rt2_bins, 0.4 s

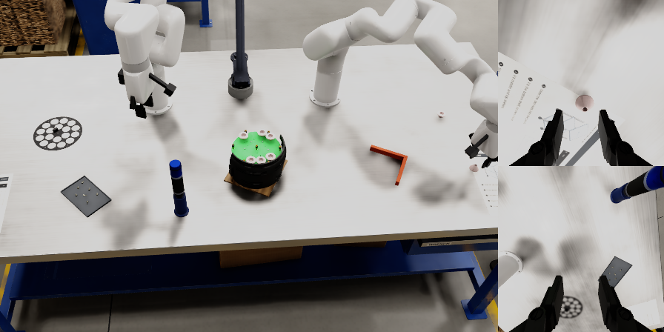R 409 -317 309, 0 1 -100, 94 -34 0, 44. L 472 781 70, 0 0 -100, -89 -46 0, 44. Camera 1558 -116 1337, -65 7 -75, 8 100 2

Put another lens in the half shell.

0 128 128 128 128 128 128 129 125 129 120 128 128 128 130
